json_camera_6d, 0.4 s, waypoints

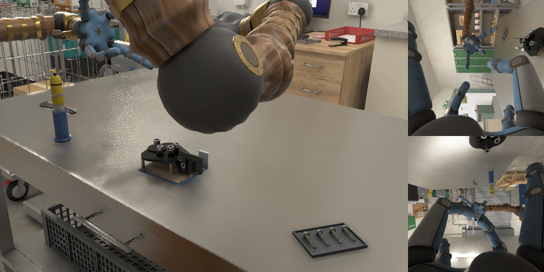R -30 -173 1004, -66 18 73, -69 -52 -50, 13, tips 0 -16 162, 134 0 167, 0 17 163, -133 0 168. L -210 -265 1151, 77 25 -59, -46 85 -24, 66, tips 0 50 179, 146 0 157, 0 -36 179, -140 0 163. Base. Camera 488, 1 -93 -37
{"right": {"position": [-0.030, -0.173, 1.004], "rotation": [-0.286, 0.834, -0.472, -0.692, -0.521, -0.500], "gripper": 0.013, "thumb": [0.000, -0.016, 0.162], "index": [0.134, 0.000, 0.167], "middle": [0.000, 0.017, 0.163], "ring": [-0.133, 0.000, 0.168]}, "left": {"position": [-0.210, -0.265, 1.151], "rotation": [-0.448, -0.457, -0.768, -0.460, 0.855, -0.241], "gripper": 0.066, "thumb": [0.000, 0.050, 0.179], "index": [0.146, 0.000, 0.157], "middle": [0.000, -0.036, 0.179], "ring": [-0.140, 0.000, 0.163]}, "base": [0.000, 0.000, 0.000]}

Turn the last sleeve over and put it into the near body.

{"right": {"position": [-0.081, -0.210, 1.046], "rotation": [-0.390, 0.866, -0.314, -0.541, -0.492, -0.682], "gripper": 0.010, "thumb": [0.000, -0.014, 0.162], "index": [0.134, 0.000, 0.167], "middle": [0.000, 0.016, 0.162], "ring": [-0.139, 0.000, 0.163]}, "left": {"position": [-0.177, -0.254, 1.124], "rotation": [-0.447, -0.459, -0.768, -0.460, 0.854, -0.242], "gripper": 0.037, "thumb": [0.000, 0.030, 0.179], "index": [0.146, 0.000, 0.158], "middle": [0.000, -0.024, 0.179], "ring": [-0.146, 0.000, 0.157]}, "base": [0.000, 0.000, 0.000]}
